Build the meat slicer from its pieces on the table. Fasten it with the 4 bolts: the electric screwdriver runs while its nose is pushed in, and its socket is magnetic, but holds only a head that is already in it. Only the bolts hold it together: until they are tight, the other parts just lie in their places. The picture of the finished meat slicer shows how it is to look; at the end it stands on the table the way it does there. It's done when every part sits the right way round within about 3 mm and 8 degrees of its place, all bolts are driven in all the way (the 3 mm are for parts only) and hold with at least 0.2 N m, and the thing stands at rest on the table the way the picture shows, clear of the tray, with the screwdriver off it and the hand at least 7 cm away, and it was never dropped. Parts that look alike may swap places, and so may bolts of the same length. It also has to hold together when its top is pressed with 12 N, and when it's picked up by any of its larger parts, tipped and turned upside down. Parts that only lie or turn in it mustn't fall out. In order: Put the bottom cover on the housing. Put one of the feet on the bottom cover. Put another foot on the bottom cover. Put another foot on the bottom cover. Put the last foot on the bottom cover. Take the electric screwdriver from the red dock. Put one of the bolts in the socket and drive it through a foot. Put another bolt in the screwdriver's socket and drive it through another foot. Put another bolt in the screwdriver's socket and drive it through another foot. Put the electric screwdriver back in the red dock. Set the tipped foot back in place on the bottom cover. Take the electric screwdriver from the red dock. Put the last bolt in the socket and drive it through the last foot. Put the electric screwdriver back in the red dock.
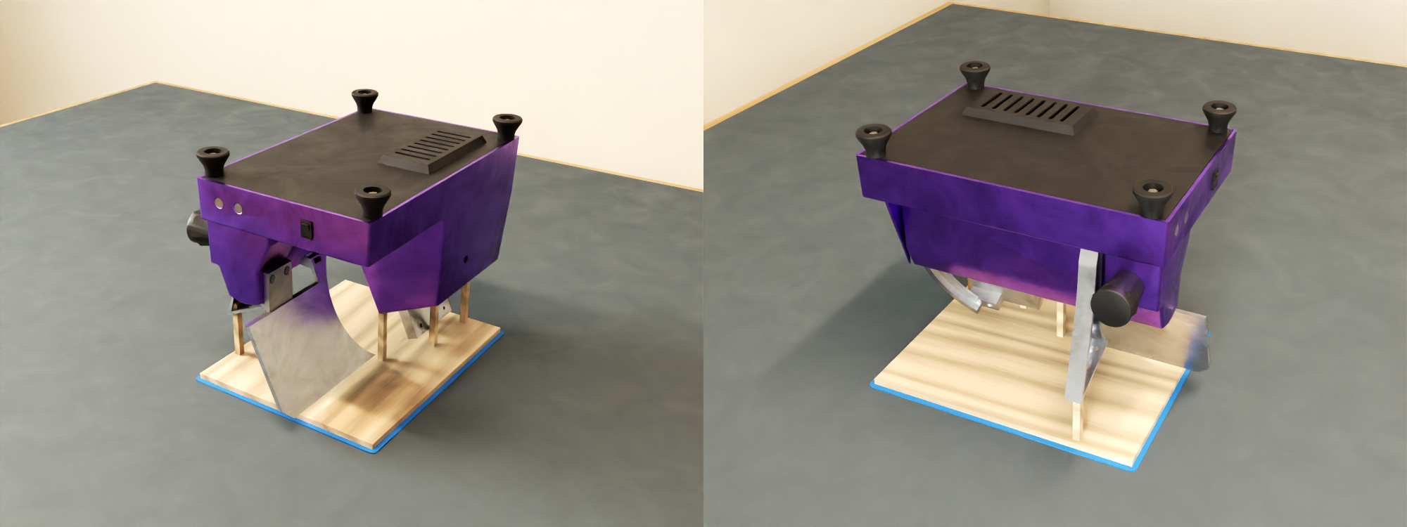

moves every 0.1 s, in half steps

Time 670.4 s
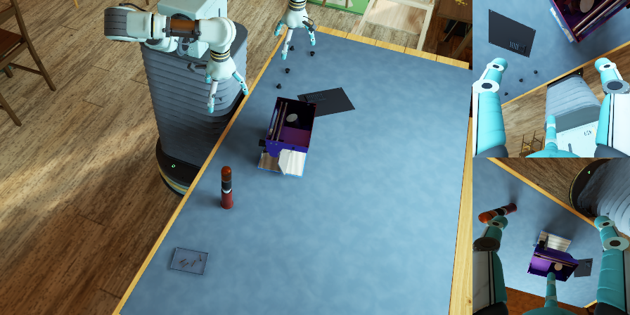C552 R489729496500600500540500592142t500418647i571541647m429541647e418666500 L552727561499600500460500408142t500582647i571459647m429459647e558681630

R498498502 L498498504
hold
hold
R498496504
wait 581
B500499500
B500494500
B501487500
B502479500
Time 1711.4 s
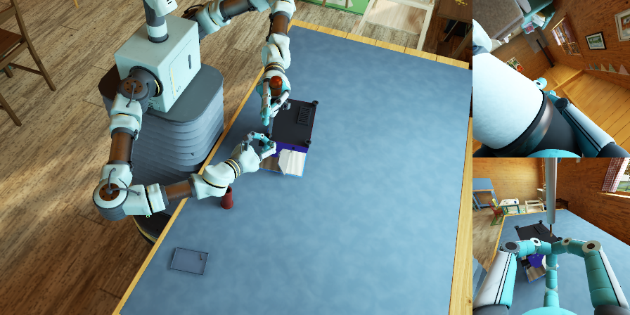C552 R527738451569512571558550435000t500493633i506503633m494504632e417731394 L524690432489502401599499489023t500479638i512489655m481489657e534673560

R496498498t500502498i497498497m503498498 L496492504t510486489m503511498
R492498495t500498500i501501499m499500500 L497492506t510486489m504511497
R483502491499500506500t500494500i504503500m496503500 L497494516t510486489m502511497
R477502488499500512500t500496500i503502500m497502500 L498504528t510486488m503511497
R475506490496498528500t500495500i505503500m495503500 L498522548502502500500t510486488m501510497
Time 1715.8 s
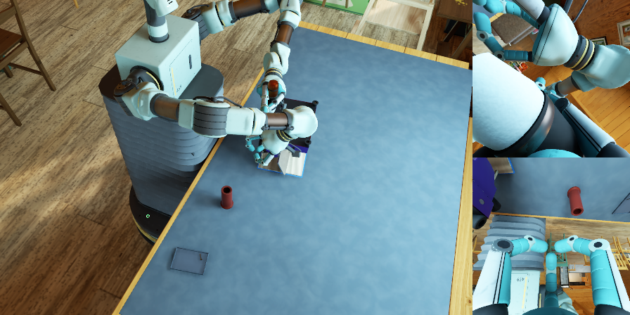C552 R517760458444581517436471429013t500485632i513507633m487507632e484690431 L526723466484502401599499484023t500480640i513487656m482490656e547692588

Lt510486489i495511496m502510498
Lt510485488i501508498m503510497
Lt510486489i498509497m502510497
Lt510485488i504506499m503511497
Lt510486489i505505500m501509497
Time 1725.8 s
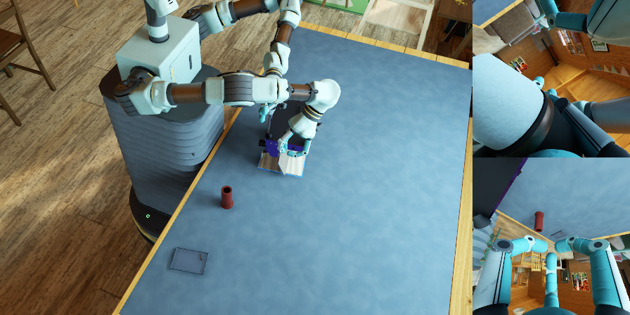C552 R542760457452581468513470405013t500485632i513507633m487507632e502695463 L526723466484502401599499484023t500478638i515486656m485493655e547692588

Lt510487490
Lt510486489i496510498
Lt510486489i494511497m500507499
Lt510486489
Lt510486489i499508498
Lt510486489
Lt510486488m499507500
Lt510486489i500508499
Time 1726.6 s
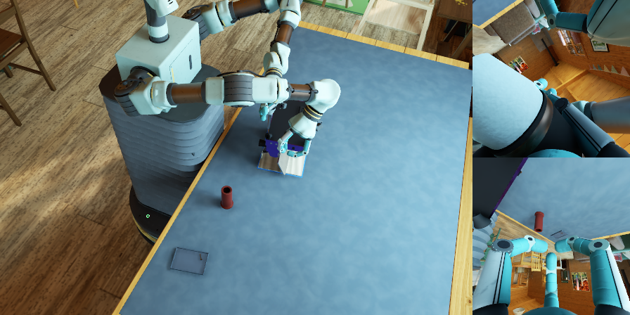C552 R542760457452581468513470405013t500485632i513507633m487507632e502695463 L526723466484502401599499484019t500480639i510489654m485492655e547692588

Lt510486489m499507499
Lt510486489m500507499
Lt510486489m503509498
Lt510486489i501507500m503510498
Lt510486488
Lt510486489i502506500
Lt510486489i502506500m501510498
Lt510486489i502506500m503511497
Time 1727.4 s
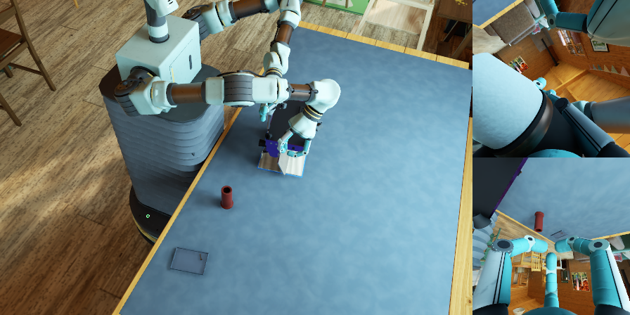C552 R542760457452581468513470405013t500485632i513507633m487507632e502695463 L526723466484502401599499484022t500480640i513488655m483490656e547692588

Lt510486489i502506500m501510498
Lt510486489m503511497
Lt510486488m501510497
Lt510486489m502511496
Lt510486489i500508499m500510497
Lt510486489i499508499m499509497
Lt510486489m499508496
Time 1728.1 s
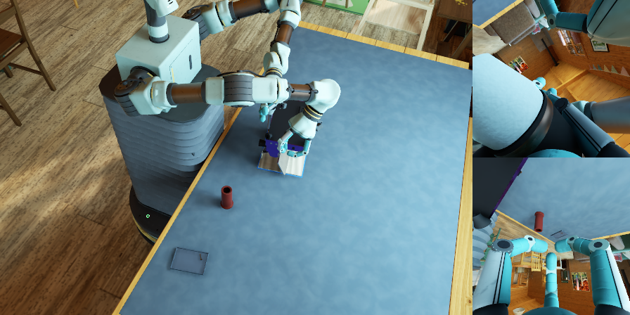C552 R542760457452581468513470405013t500485632i513507633m487507632e502695463 L526723466484502401599499484019t500480639i513487655m487494654e547692588

Lt510487489
Lt510486489m496506499
Lt510487489m496505500
Lt510487490m493503502
Lt510486489m496505501
Lt510487489i499508499m494503502
Lt510486489m498505501
Lt510487489m498505501
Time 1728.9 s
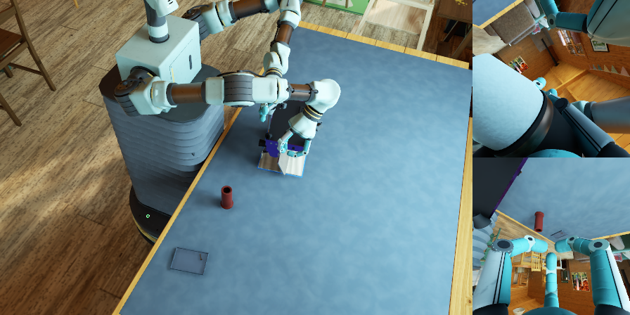C552 R542760457452581468513470405013t500485632i513507633m487507632e502695463 L526723466484502401599499484021t500479639i513487655m485493654e547692588

Lt510487490m500506500
Lt510486489
Lt510486489m500506499
Lt510486489m499506500
Lt510486489
Lt510486488
Lt510486488m500507499
Lt510487489i499508499m500507499
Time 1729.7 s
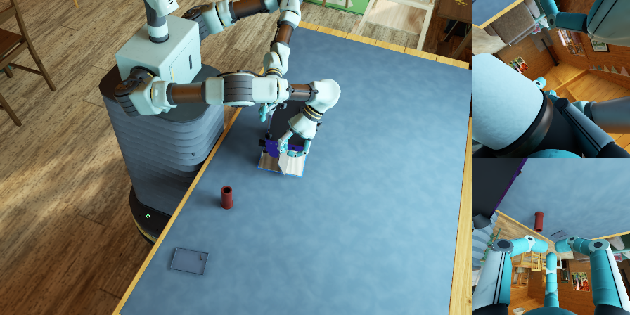C552 R542760457452581468513470405013t500485632i513507633m487507632e502695463 L526723466484502401599499484025t500478638i513488655m481490657e547692588

Lt510488490m501508499
Lt510488491m503508498
Lt510488491m503509498
Lt510488490
Lt510486489m503509498
Lt510486489
Lt510486489
Lt510486489
Lt510486489i499508499
Lt510486489
Lt510486488
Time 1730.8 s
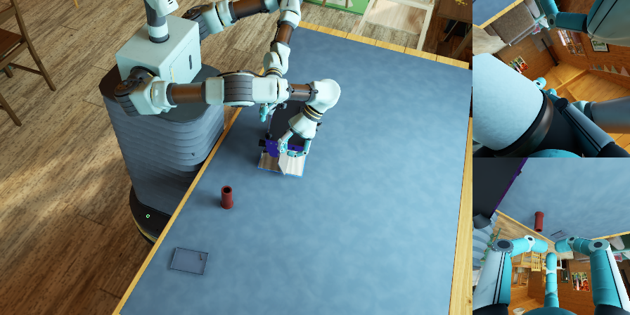C552 R542760457452581468513470405013t500485632i513507633m487507632e502695463 L526723466484502401599499484020t500480640i513488655m485492655e547692588

Lt510486488
Lt510487489m501508499
Lt510488490
Lt510488491
Lt510488491m501508498
Lt510488490
Lt510486489
Lt510486489m500508499
Lt510486489
Lt510486489m501508499
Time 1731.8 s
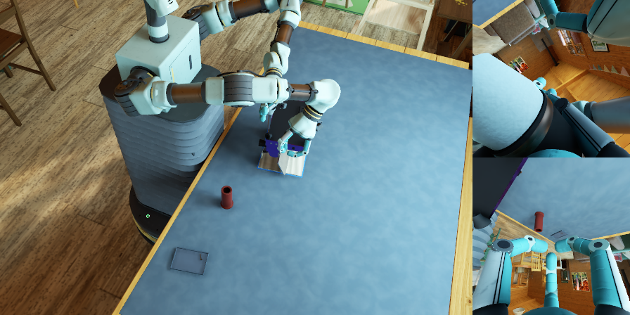C552 R542760457452581468513470405013t500485632i513507633m487507632e502695463 L526723466484502401599499484022t500479638i513488655m484492656e547692588

Lt510486489m500508499
Lt510486489
Lt510486488m500508499
Lt510486488
Lt510486489
Lt510487490
Lt510487489
Lt510486489
Lt510487489
Lt510487490
Lt510487490i499507499m502509498
Lt510486489
Lt510486489
Lt510486489
Lt510486489
Lt510486489
Lt510486488i500507499m499508499
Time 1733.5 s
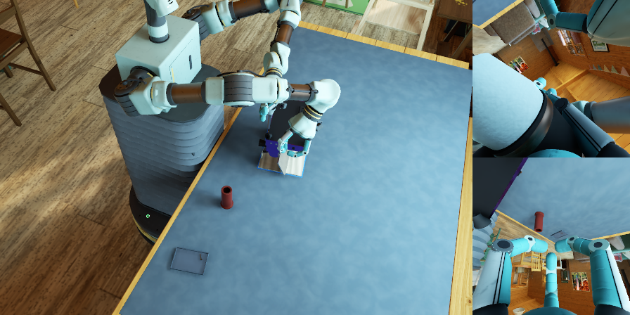C552 R542760457452581468513470405013t500485632i513507633m487507632e502695463 L526723466484502401599499484019t500480640i512488655m486493655e547692588

Lt510486489
Lt510486489m499507499
Lt510486489m499507499
Lt510486489
Lt510486489
Lt510486489
Lt510486489
Lt510486489
Lt510486488
Lt510486489i501506500
Lt510487489
Lt510487490i501506500m499507500
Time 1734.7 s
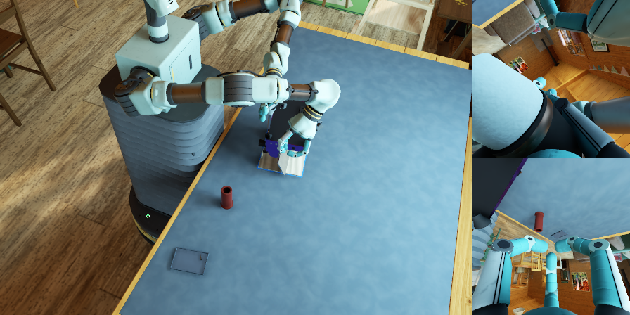C552 R542760457452581468513470405013t500485632i513507633m487507632e502695463 L526723466484502401599499484022t500479638i513487656m485492655e547692588

Lt510487490
Lt510487490
Lt510486489m499508499
Lt510486488m501509499
Lt510486489i498508499m503509498
Lt510487489m503510498
Lt510487490
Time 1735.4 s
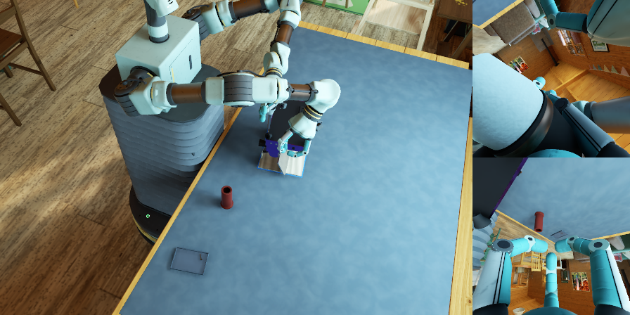C552 R542760457452581468513470405013t500485632i513507633m487507632e502695463 L526723466484502401599499484024t500479638i514487656m483491656e547692588

Lt510487490i499508499m503510498
Lt510487490m503510498
Lt510486489m503510498
Lt510486488i499508499m503509498
Lt510486489i498508498
Lt510486489m502509498
Lt510486489
Lt510486489i499507499
Lt510486489i501507500
Lt510486489
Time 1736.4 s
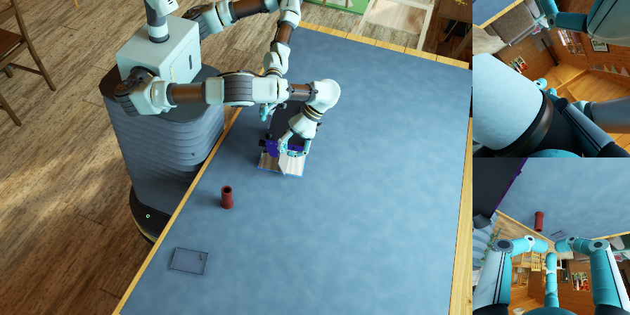C552 R542760457452581468513470405013t500485632i513507633m487507632e502695463 L526723466484502401599499484019t500480640i512488655m487493655e547692588

Lt510486489i500507499m499507499
Lt510486489i500507499
Lt510486488
Lt510486488i500507499
Lt510486489m499507499
Lt510487490
Lt510487490i502506500
Lt510486489
Lt510486489
Lt510486489i500507500
Lt510486489i500507500
Lt510486488i501506500
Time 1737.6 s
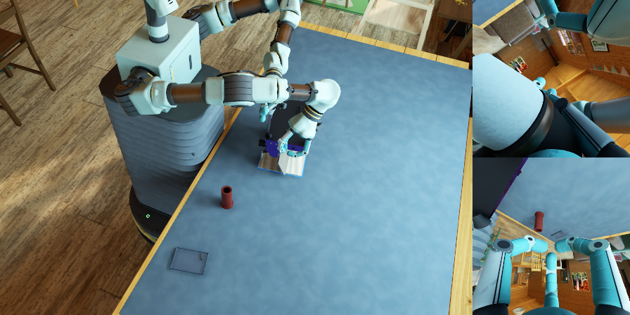C552 R542760457452581468513470405013t500485632i513507633m487507632e502695463 L526723466484502401599499484022t500479638i514487656m486493655e547692588

Lt510486488i501507500
Lt510487489i499508499
Lt510488490
Lt510488491i497509498
Lt510488491
Lt510488490
Lt510487489
Lt510486489m499507500
Lt510487490
Lt510487489m499507499
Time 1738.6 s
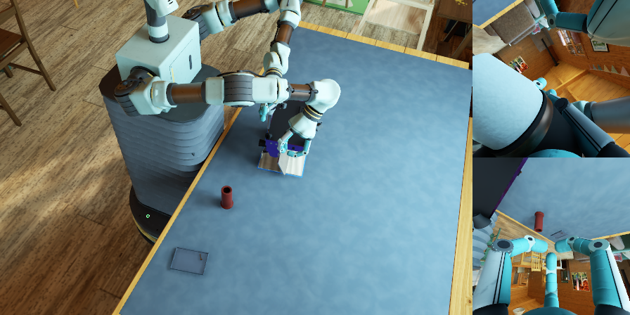C552 R542760457452581468513470405013t500485632i513507633m487507632e502695463 L526723466484502401599499484022t500480639i512488655m482490656e547692588

Lt510486489i501506500m499507499
Lt510487489
Lt510487490m501508499
Lt510486489m502509498
Lt510487490
Lt510486489
Lt510486489i498508499m501508499
Lt510486489
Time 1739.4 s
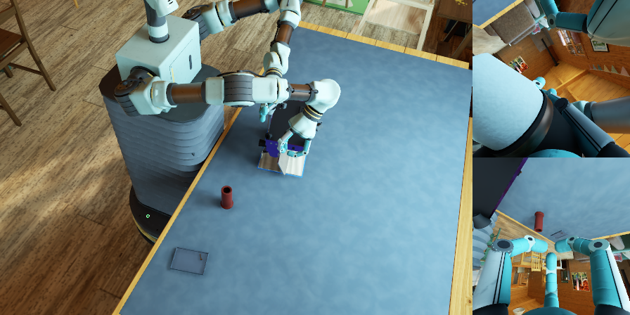C552 R542760457452581468513470405013t500485632i513507633m487507632e502695463 L526723466484502401599499484021t500480640i514487656m485492655e547692588

Lt510486488
Lt510486488i499508499
Lt510486489m501508499
Lt510487490
Lt510486489i498508499m502509498
Lt510486489m505511497
Lt510486489i498508498m504510497
Lt510486489i497509498
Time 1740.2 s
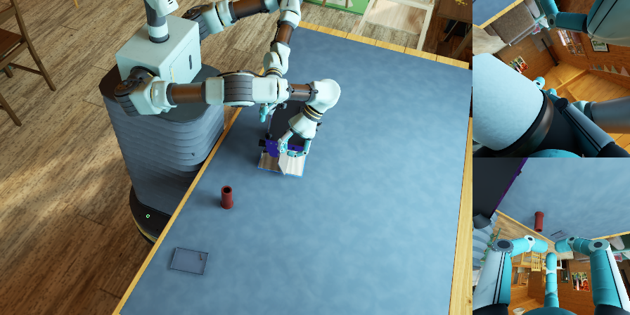C552 R542760457452581468513470405013t500485632i513507633m487507632e502695463 L526723466484502401599499484021t500480640i514487656m485492655e547692588

Lt510486489m500508499
Lt510486488m500508499
Lt510486489m499508499
Lt510486489m499508499
Lt510486489m499507499
Lt510486489i500507499
Lt510486489m499507499
Lt510486489m498507499
Lt510486488
Lt510486489
Lt510486489i502506500m498507500
Lt510487489
Lt510486489i501507500
Lt510487489i501507500
Lt510487490i501507500
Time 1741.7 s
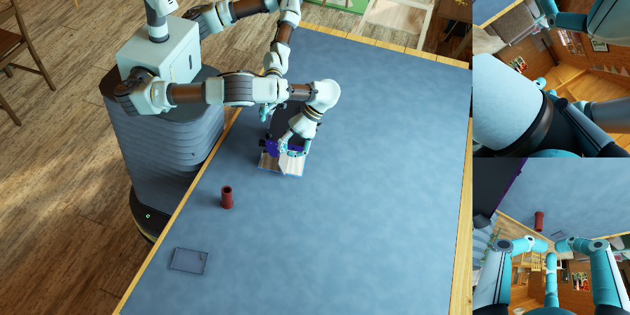C552 R542760457452581468513470405013t500485632i513507633m487507632e502695463 L526723466484502401599499484024t500479639i514487656m483491656e547692588

Lt510486489
Lt510486489i500507499
Lt510486489i498508499
Lt510486489
Lt510486489i499508499m501509498
Lt510486488i498509498
Lt510486488i498509498m502509498
Lt510486489
Lt510487490i500507499
Lt510488490i500507499
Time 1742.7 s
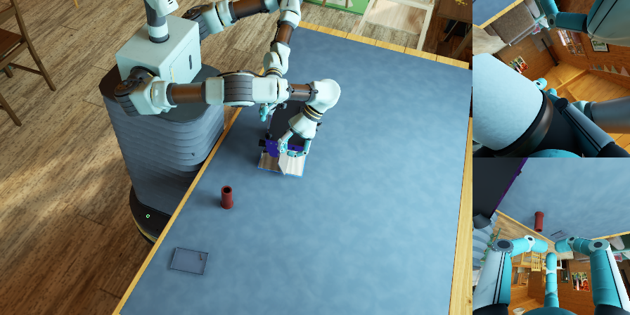C552 R542760457452581468513470405013t500485632i513507633m487507632e502695463 L526723466484502401599499484019t500479639i511488655m486493655e547692588

Lt510487489i500508499
Lt510486489i501507500
Lt510487490i502506500m499507499
Lt510487490i501507500
Lt510487489i501507500
Lt510486489
Lt510486489
Lt510487490
Lt510486489
Lt510486488i498509498
Lt510486488
Lt510486489i499508499
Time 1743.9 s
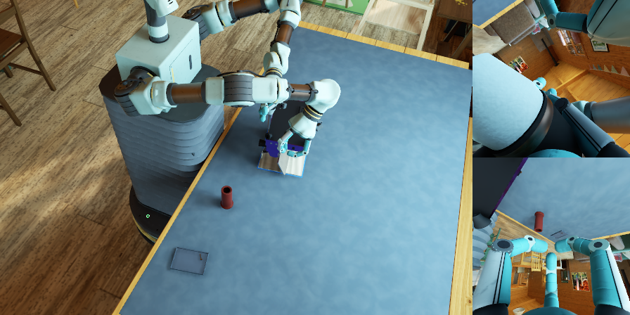C552 R542760457452581468513470405013t500485632i513507633m487507632e502695463 L526723466484502401599499484021t500478637i512488655m486493655e547692588

Lt510487490i500507499m499507500
Lt510487490
Lt510486489m500507499
Lt510486489
Lt510486488i500507499m506511497
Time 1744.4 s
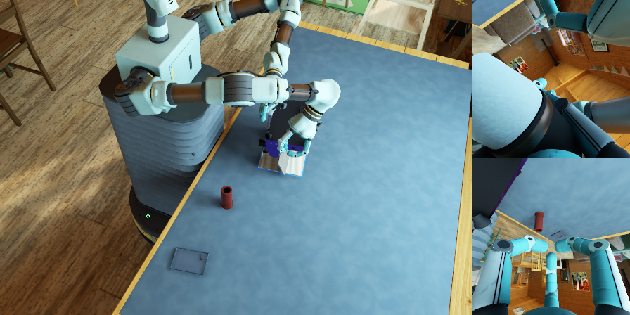C552 R542760457452581468513470405013t500485632i513507633m487507632e502695463 L526723466484502401599499484021t500480640i511488655m482490656e547692588

Lt510486488i501507500m507512497
Lt510486489m502510498
Lt510486489i500507499m507512496
Lt510486489i500507499m501509498
Lt510487489m506512496
Lt510486489i500507500m506512496
Lt510487489m499509498
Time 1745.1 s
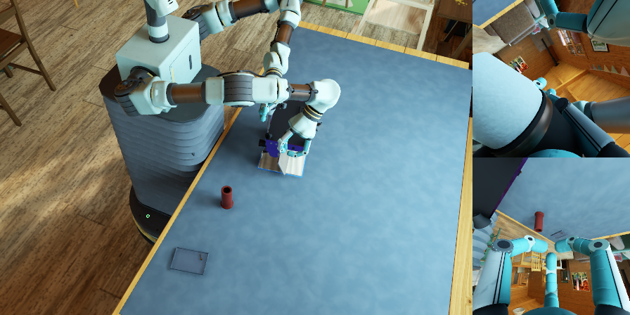C552 R542760457452581468513470405013t500485632i513507633m487507632e502695463 L526723466484502401599499484021t500479639i513488655m486492656e547692588

Lt510487490i500507499m498509498
Lt510486489m498509498
Lt510487490i499507499m499509497
Lt510486489
Lt510486488m501511496
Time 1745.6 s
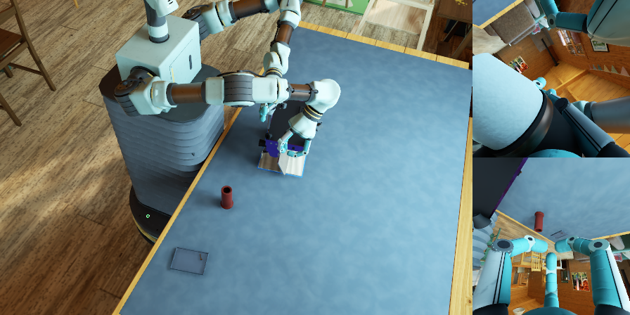C552 R542760457452581468513470405013t500485632i513507633m487507632e502695463 L526723466484502401599499484020t500480640i513487656m486493655e547692588

Lt510486489i499507499m499509497
Lt510486489m497507498
Lt510486489m496505499
Lt510486489m495504500
Lt510487489m495504501
Lt510486489m493503502
Lt510487489m496504501
Lt510487490i501507500m496504501
Lt510486489
Lt510487489m498505500
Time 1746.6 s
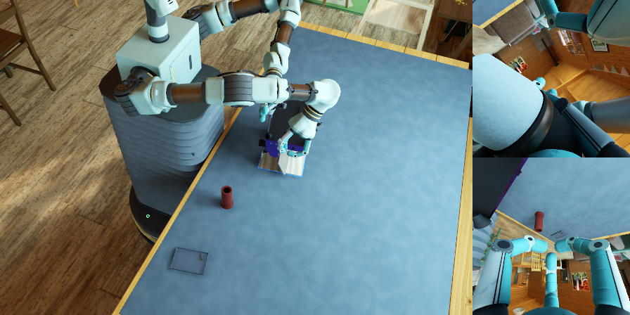C552 R542760457452581468513470405013t500485632i513507633m487507632e502695463 L526723466484502401599499484022t500479639i513487656m485493654e547692588

Lt510487489i501508499m500506500
Lt510486489i501508499m499505500
Lt510487490i500508499m500505500
Lt510488490i499509499m500505500
Lt510487489m499506500
Lt510486489i498509499
Lt510487489m500507499
Lt510487490m502508499
Lt510486489i499508499m502509498
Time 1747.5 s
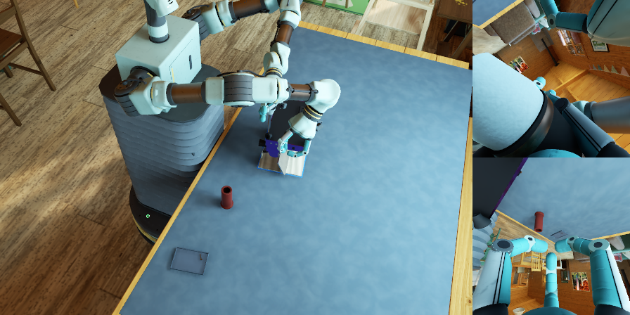C552 R542760457452581468513470405013t500485632i513507633m487507632e502695463 L526723466484502401599499484024t500479639i514487656m482489657e547692588

Lt510487490m500508499
Lt510486489i499508499
Lt510486488m502509498
Lt510486489m502509498
Lt510486489i498508498m503509498
Lt510486489
Lt510486489m501508499
Lt510486489
Lt510486489i499507499m500509499
Lt510486489
Lt510486488
Lt510486489i500507499m501509498
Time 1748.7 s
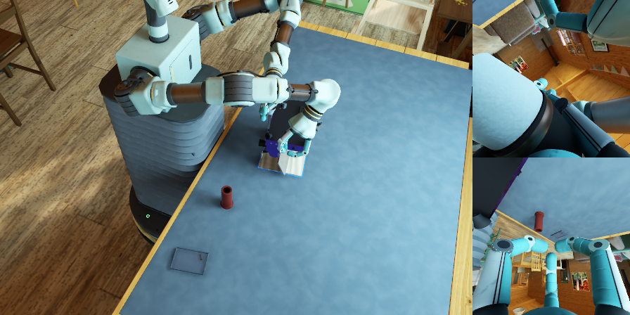C552 R542760457452581468513470405013t500485632i513507633m487507632e502695463 L526723466484502401599499484020t500480639i511489654m484491656e547692588

Lt510487489m501509498
Lt510487490i501506499m501509498
Lt510487490i501506500
Lt510487490i501506500
Lt510486489m500508499
Lt510486488i502505500
Lt510486488m499508499
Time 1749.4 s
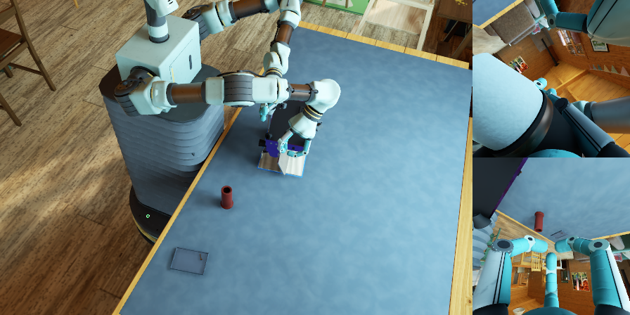C552 R542760457452581468513470405013t500485632i513507633m487507632e502695463 L526723466484502401599499484019t500480639i511489655m486492655e547692588

Lt510486489i502505500m499508499
Lt510487490i502505500
Lt510487489m498508499
Lt510486489
Lt510487489
Lt510487490i501506500
Lt510487490
Lt510487490
Lt510486489m499507500
Lt510486488i499507499
Lt510486489
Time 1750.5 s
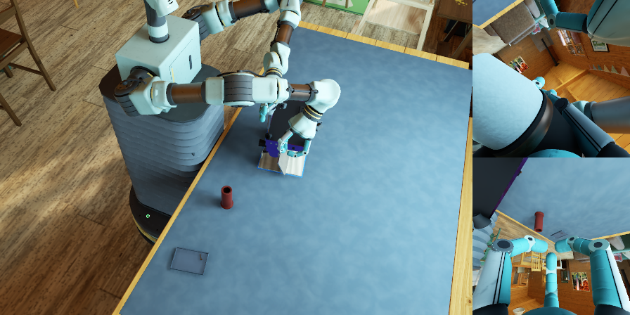C552 R542760457452581468513470405013t500485632i513507633m487507632e502695463 L526723466484502401599499484024t500480639i514487656m481491657e547692588

Lt510487489i498508499m500507499
Lt510487490m502508499
Lt510487490m503509498
Lt510487490m503510498
Lt510486489m502509498
Lt510486488m503509498
Lt510486489m503510498
Lt510486489
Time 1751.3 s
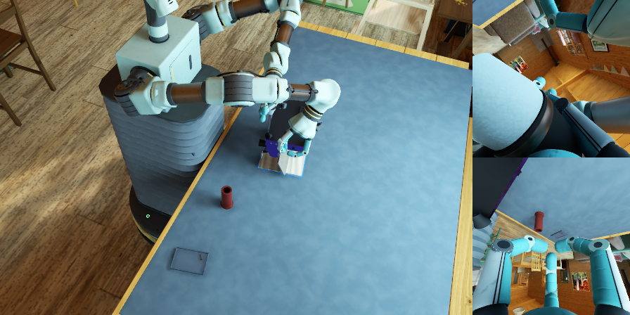C552 R542760457452581468513470405013t500485632i513507633m487507632e502695463 L526723466484502401599499484021t500480639i514487656m485492655e547692588

Lt510486489m502509498
Lt510486489
Lt510486489
Lt510486489
Lt510486489
Lt510486488m499507499
Lt510486489
Lt510486489
Lt510486489
Lt510486489i498508498
Lt510486489
Lt510486489i498508498m499507499
Lt510486489i499508499
Lt510486489i501507500
Lt510486489i501506500
